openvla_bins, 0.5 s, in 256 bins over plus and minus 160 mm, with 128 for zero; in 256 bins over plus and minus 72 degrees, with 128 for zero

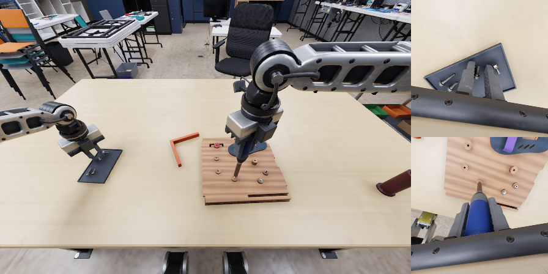R 100 31 380, -1 67 74, 86 -37 35, 32. L -421 75 572, 0 68 73, 66 -55 51, 18. Base. Head 0 47. Camera 1247, 0 -68 -73

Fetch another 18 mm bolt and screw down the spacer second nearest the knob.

128 128 128 128 128 128 50 129 128 128 128 128 128 23 128 128 128 128 128
